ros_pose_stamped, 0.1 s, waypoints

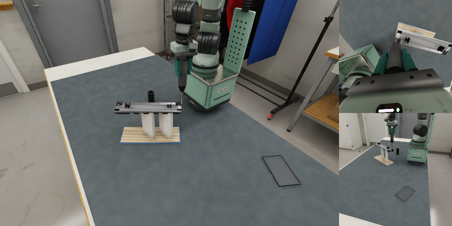R 276 127 1118, 0 1 -100, 99 -15 0, 37. Camera 703 676 1482, -42 -64 -65, -84 55 0
pose: {position: {x: 0.2761, y: 0.1274, z: 1.1183}, orientation: {x: -0.758, y: -0.652, z: -0.004, w: 0.006}}
gripper: {position: 0.0372}

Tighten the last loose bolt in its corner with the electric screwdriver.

pose: {position: {x: 0.2804, y: 0.1260, z: 1.1203}, orientation: {x: -0.758, y: -0.652, z: -0.002, w: 0.006}}
gripper: {position: 0.0272}
